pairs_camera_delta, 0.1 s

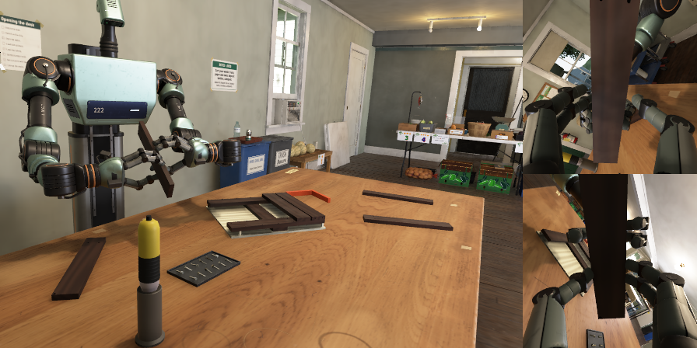R -285 -15 1003, 83 -12 54, 28 -75 -60, 41, tips 0 -31 145, 12 28 146, -12 28 146. L -294 -49 1046, -83 10 -54, -30 75 59, 63, tips 0 40 145, 12 -40 147, -12 -40 146. Base. Camera 1168, 5 -98 -21

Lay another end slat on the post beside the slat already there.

R: position x=+0 y=+0 z=+0 rotation rx=+0.1 ry=+0.0 rz=+0.1 grip=-15 thumb thumb_x=+0 thumb_y=+22 thumb_z=-6 index index_x=+0 index_y=-18 index_z=-6 middle middle_x=+0 middle_y=-17 middle_z=-4 | L: position x=+0 y=+0 z=+0 grip=-20 thumb thumb_x=+0 thumb_y=-12 thumb_z=+0 index index_x=+0 index_y=+12 index_z=+0 middle middle_x=+0 middle_y=+12 middle_z=+0 | base forward=+0 left=+0 turn_left=+0.0
